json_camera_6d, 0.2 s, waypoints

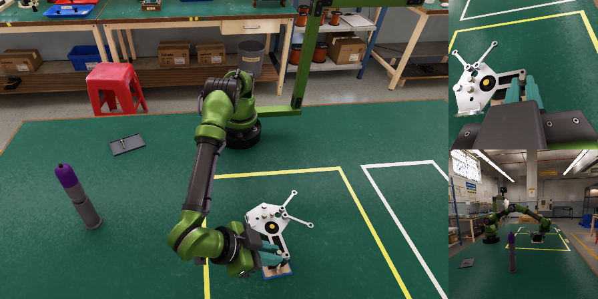R 105 229 604, 77 33 54, 20 68 -70, 14. Camera 683, 0 -73 -68
{"arm": {"position": [0.105, 0.229, 0.604], "rotation": [0.605, -0.650, -0.459, 0.199, 0.682, -0.703], "gripper": 0.014}}

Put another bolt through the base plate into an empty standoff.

{"arm": {"position": [0.105, 0.229, 0.604], "rotation": [0.610, -0.647, -0.458, 0.195, 0.682, -0.705], "gripper": 0.019}}
